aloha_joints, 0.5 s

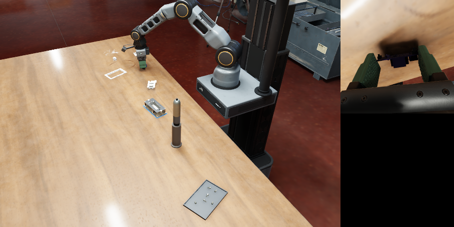R joints 51 44 85 -2 54 150, 378 -406 35, -7 2 -100, -34 -94 0, 67. Torso joints 405. Base. Camera 944 1159 934, -34 -71 -61, -90 43 0
[0.895, 0.771, 1.486, -0.041, 0.936, 2.621, 0.71, 0.405, 0.000, 0.000, 0.000]

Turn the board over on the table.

[1.015, 0.603, 1.873, 0.815, 0.400, 1.757, 0.69, 0.405, 0.000, 0.000, 0.000]
